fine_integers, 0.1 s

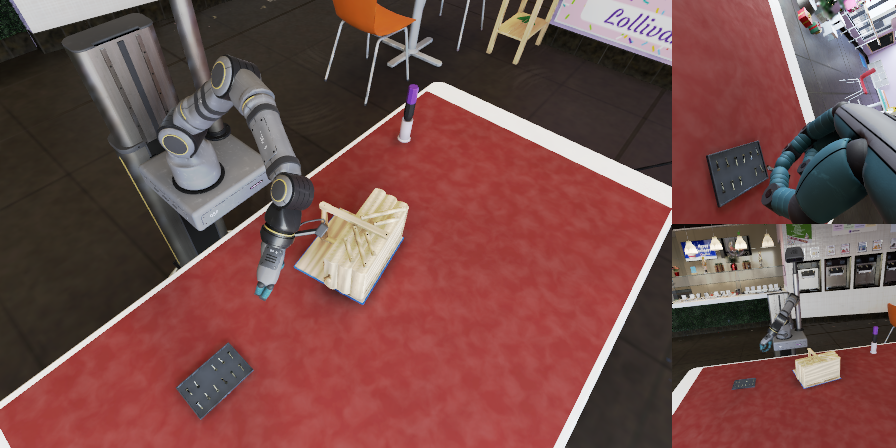R 539 -145 230, -20 -14 -97, 47 -88 3, 0, tips 15 34 90, 16 44 92, 5 37 59. Base. Camera 898 -347 946, -40 46 -79, 74 67 1
53938,-14532,22989,29486,7264,-3473,0,1489,3360,9002,1587,4431,9179,539,3707,5856,0,0,0

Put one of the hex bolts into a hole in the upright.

53879,-14504,23036,29476,7268,-3468,50,1472,3483,8939,1609,4398,9099,529,3701,5906,717,6075,-18
